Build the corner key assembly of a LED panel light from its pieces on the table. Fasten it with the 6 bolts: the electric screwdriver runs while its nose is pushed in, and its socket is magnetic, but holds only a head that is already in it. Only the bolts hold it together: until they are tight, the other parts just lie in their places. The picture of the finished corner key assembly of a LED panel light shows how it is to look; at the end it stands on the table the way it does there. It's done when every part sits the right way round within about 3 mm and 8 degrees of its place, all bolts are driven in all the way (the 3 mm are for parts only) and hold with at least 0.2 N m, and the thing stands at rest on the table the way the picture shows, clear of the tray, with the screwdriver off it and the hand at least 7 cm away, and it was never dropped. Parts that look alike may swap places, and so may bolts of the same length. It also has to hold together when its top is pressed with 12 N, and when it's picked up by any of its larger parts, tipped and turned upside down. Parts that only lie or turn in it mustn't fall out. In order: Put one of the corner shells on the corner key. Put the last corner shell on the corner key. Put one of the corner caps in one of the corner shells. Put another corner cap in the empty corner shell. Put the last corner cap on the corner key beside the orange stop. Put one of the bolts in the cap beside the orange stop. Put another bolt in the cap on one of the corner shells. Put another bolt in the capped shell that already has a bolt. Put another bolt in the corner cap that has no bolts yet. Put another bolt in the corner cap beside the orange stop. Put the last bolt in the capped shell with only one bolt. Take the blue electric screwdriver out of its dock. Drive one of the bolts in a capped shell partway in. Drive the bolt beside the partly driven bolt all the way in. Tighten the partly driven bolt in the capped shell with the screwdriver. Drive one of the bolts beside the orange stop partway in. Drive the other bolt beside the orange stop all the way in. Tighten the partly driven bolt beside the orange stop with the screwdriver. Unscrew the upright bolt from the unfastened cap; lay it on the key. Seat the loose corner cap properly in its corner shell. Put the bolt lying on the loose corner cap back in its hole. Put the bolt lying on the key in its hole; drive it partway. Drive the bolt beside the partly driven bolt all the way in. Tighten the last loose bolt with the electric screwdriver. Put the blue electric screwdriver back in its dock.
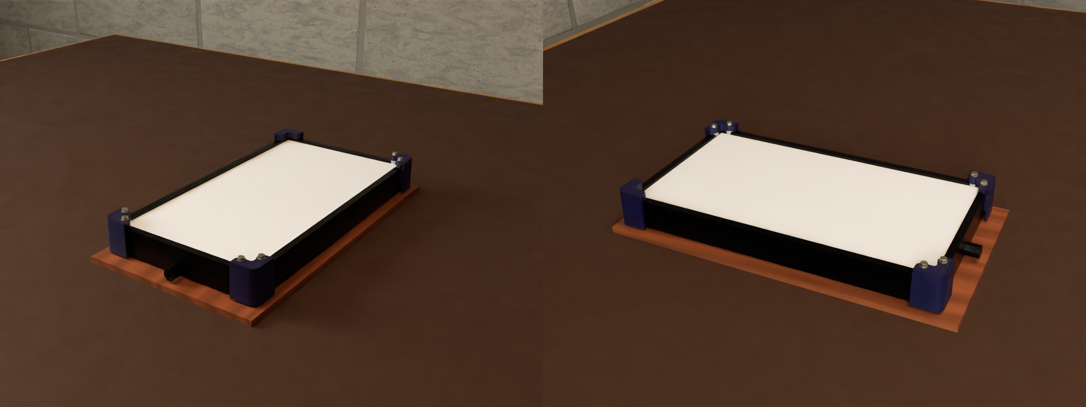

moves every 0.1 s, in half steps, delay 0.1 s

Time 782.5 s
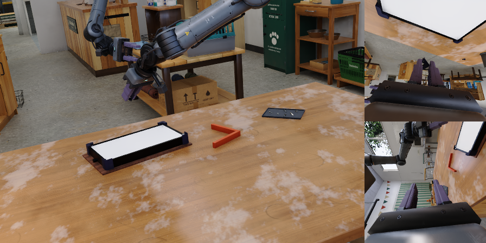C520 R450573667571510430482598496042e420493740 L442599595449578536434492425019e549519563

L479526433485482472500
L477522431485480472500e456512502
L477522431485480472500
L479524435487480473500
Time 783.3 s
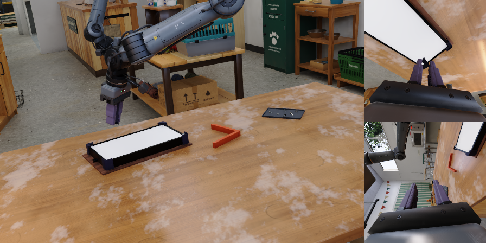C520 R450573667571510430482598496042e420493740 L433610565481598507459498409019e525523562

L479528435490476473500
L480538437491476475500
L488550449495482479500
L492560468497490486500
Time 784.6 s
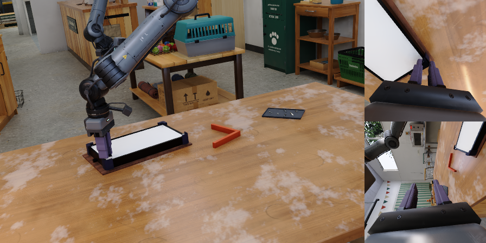C520 R450573667571510430482598496042e420493740 L428629550501600499477499403019e497518561

hold
hold
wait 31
L500502500
L500506500
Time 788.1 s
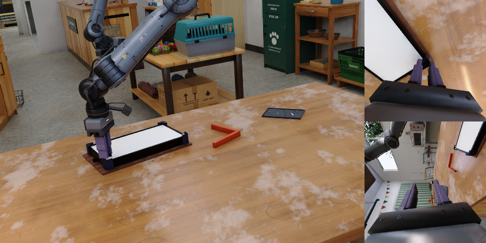C520 R450573667571510430482598496042e420493740 L428629550502600498477498403019e497518561

L500508500
L499506499
L499504499
hold
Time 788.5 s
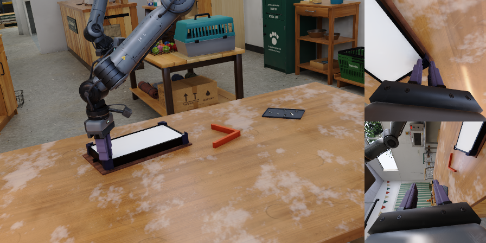C520 R450573667571510430482598496042e420493740 L428630550502600498477499403019e496518561

L500502500
hold
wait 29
L499500499
L500498497
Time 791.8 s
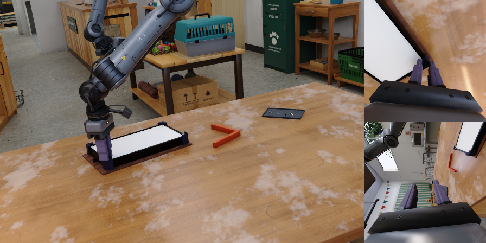C520 R450573667571510430482598496042e420493740 L428631549502600498477499403019e495518561

hold
L501500499
hold
hold
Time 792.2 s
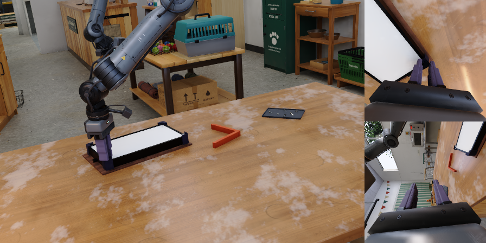C520 R450573667571510430482598496042e420493740 L428630549502600498477499403019e495518561

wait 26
L500500500500500500511
hold
hold
hold
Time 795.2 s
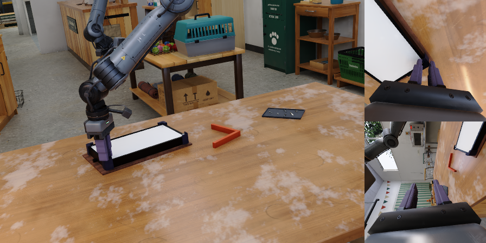C520 R450573667571510430482598496042e420493740 L428630549502600498477499403029e495518561

hold
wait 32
L500504500
L500510503500500500497
L500508503
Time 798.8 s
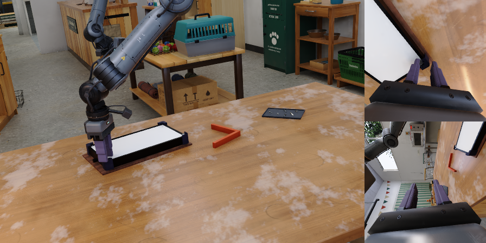C520 R450573667571510430482598496042e420493740 L428631549502600498477499403030e494517561

hold
hold
hold
L500500500500500500497
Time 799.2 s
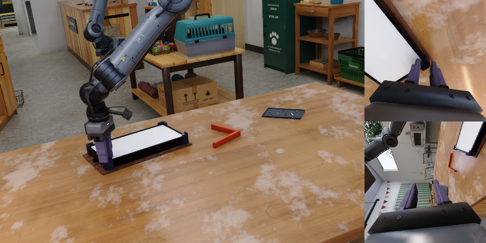C520 R450573667571510430482598496042e420493740 L428632549502600498477499403027e494517561

hold
L500500500500500500497
hold
L500502500500500500497
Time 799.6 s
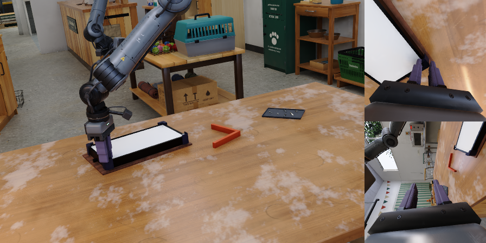C520 R450573667571510430482598496042e420493740 L428632549502600498477498403021e494517561

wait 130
L501502501500500500507
hold
hold
hold
hold
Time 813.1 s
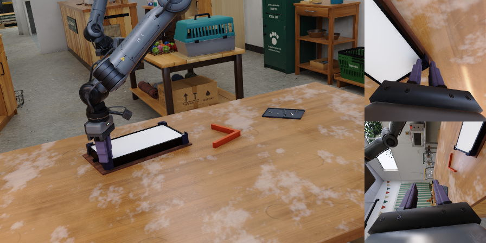C520 R450573667571510430482598496042e420493740 L428632549502600498477499403028e493517561

hold
L499492499
L499480499
L510464496500502500500
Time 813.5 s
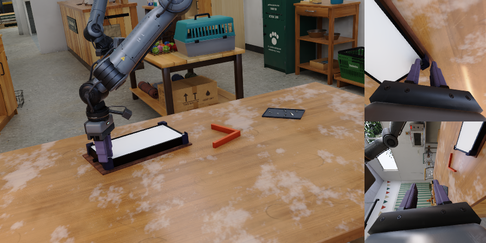C520 R450573667571510430482598496042e420493740 L428630549502600498477498403028e496518561

L527446492499504501500
L551444488497508503500
L572456483494512503500
L583466480494516503500
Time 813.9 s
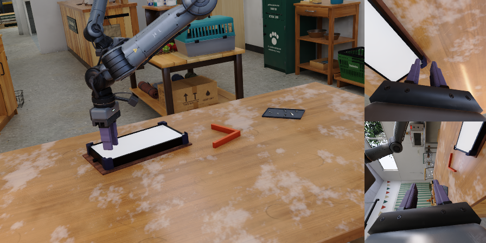C520 R450573667571510430482598496042e420493740 L438619547500600495471495404028e516521558

L589470480496518502500
L590474478494520500500
L589478477494522500500
L589480477497524500500
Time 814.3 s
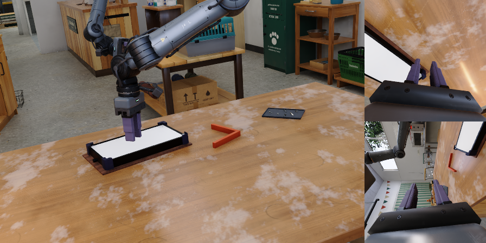C520 R450573667571510430482598496042e420493740 L457612542498600491457491410028e537518553

L590480476499526499500
L590482476500528497500
L590486478500530497500
L592488483503530497500
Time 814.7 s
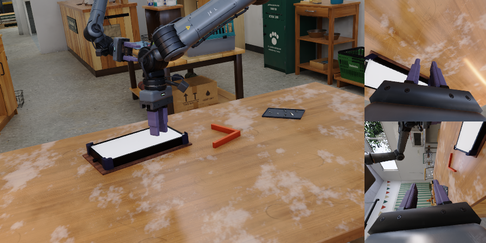C520 R450573667571510430482598496042e420493740 L475609538497600491441491420028e550512547

L593490484504532496500
L589492483506530494500
L579494484508528494500
L562494487507522496500
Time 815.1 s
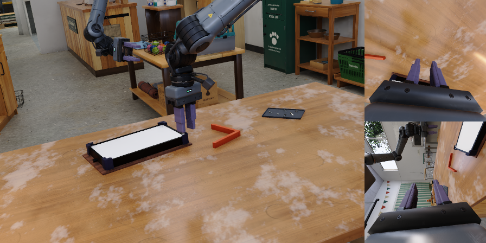C520 R450573667571510430482598496042e420493740 L496606534499600496422496437028e565498537

L542498493504514496500
L523500500503508497500
L508500500
hold
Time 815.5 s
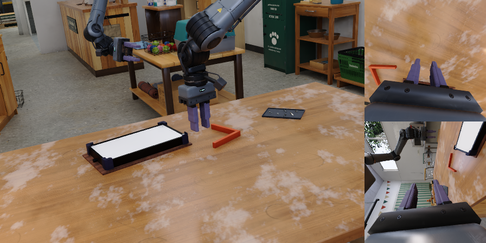C520 R450573667571510430482598496042e420493740 L503606533501600498418499443028e567494534

hold
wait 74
R500498500 L500494500
R500496500 L501480499
R500494500 L501462499
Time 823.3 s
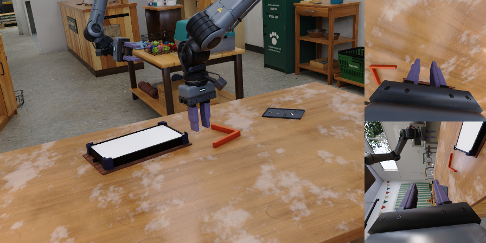C520 R450573667571510430482598496042e420493741 L502605533501600498418499443028e568493534

R501490501 L503444500
R500486503 L504428501
R500486503 L504418501
R500486500 L503418500
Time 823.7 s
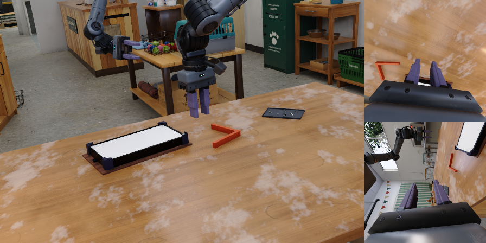C520 R450570668571510430482598496042e420491743 L503591533500600498418499443028e571484528

R499486499 L501424499e507456473
R500488500 L500440500
R501492501 L501460501
L501478501
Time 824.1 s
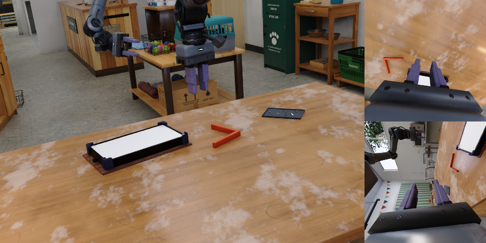C520 R450567668571510430482598496042e420490745 L503576533500600497418499443028e572476523

R500498500
hold
hold
hold
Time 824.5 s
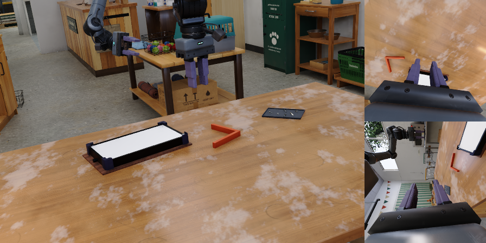C520 R450567668571510430482598496042e420489745 L504574533501600498418499443028e572475523

hold
B500500502
B500500507
B500500514
B500500523
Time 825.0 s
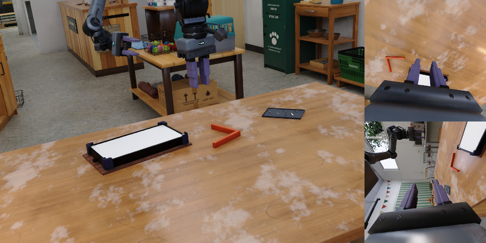C520 R450567667572510431482598496042e418489743 L506574533501600498419499441028e574475524

B500499531
B499499539
B499499546
B499499553
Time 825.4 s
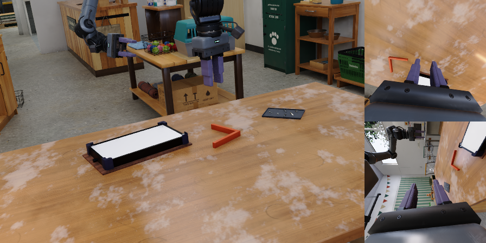C520 R447567661579510440482598493042e407489733 L519574535501600498426499432028e587475534

B500499559
B500499564
B499499568
B499499572
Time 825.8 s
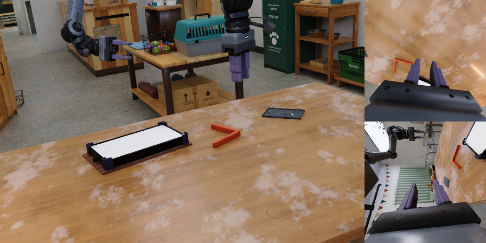C520 R444567650590510457484598490042e391489713 L539574540501600498441499419028e607475553

B499499576
B499499579
B499499581
B500499581
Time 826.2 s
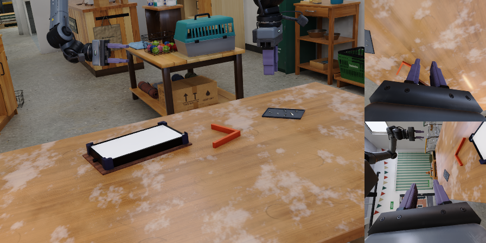C520 R444567637597510480487598487042e377489685 L562574553502600499462499408028e625475581

B500499581
B499499580
B499499578
B499498575
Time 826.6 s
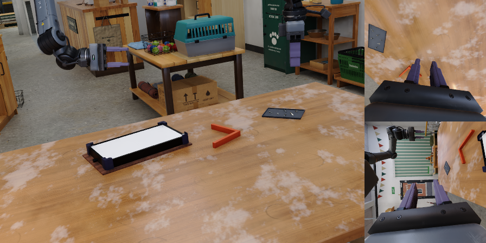C520 R448567623599510504491598484042e371489654 L583574571502600499486499401028e636475614

B499498572
B499499568
B500499564
B500499558
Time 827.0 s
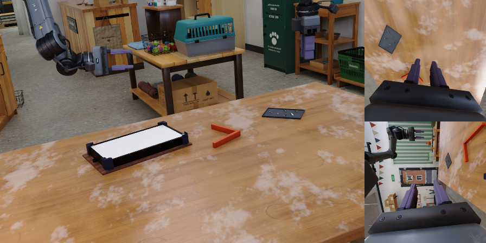C520 R453567613596510525494598482042e371489626 L596574590502600499507499400028e639475643

B499500551
B499500545
B500499538
B500499530
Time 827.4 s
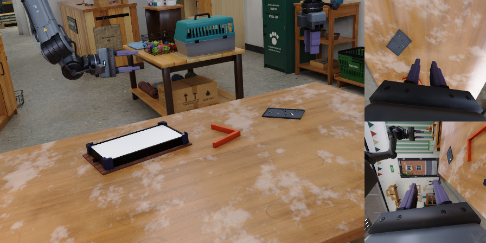C520 R458567606592510539497598481042e375489608 L602574604502600500521499402028e638475663

B500500522
B500500514
hold
hold
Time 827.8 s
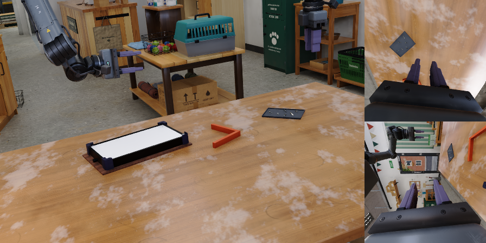C520 R459567604590510543498598481042e376489602 L604574609502600500526499403028e637475669

hold
hold
hold
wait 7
R500506500 L500506500
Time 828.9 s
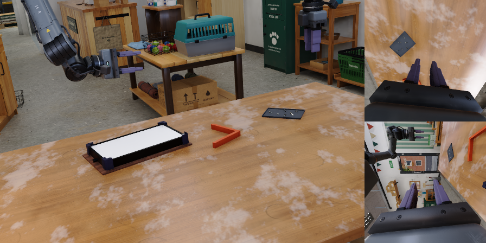C520 R459567604590510543498598481042e376489602 L604574609502600500526499403028e637475669

R500516500e500516500 L500516500e500516500
R500528500e499530501 L500528500e501530499
R500540500e496542502 L500540500e503540500
R500548500e499550501 L500548500e501550499
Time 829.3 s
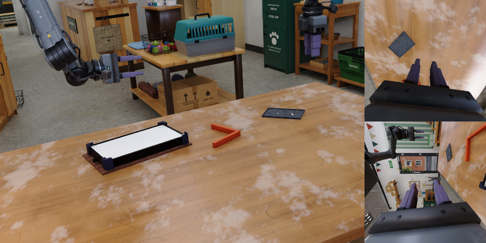C520 R459573604590510543498598481042e377496602 L604581609502600500526499403028e636481669

R500556500e497558500 L500558500e500558500
R501562501e494564500 L500564500e503564500
R500568500e492570500 L500566500e506570500
R500568500e486572500 L500566500e508574500
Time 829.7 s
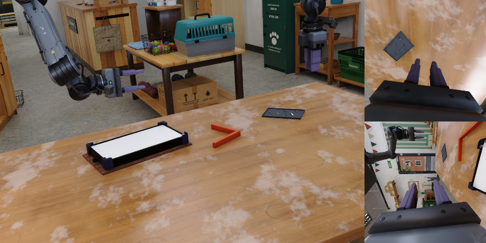C520 R459587604590511542497598481042e379508602 L604595609502600500526500403028e635494669

R501564499e479572502 L500564503e511574500
R501560499e472570503 L500558500e516572501
R500552500e468564505 L500550500e518566501
R500542500e463556504 L500540500e520558500
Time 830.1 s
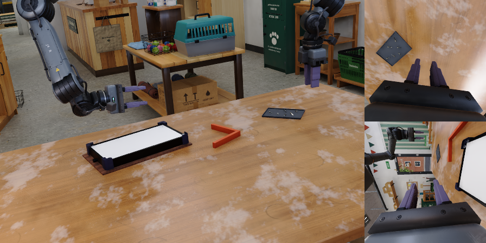C520 R459600604590511542497598481042e381521602 L604608609502600500526500403028e634506669

R499530499e463544504 L501528501e520548500
R500518497e466530504 L501514501e520534500
Re472516503 Le517520500
hold
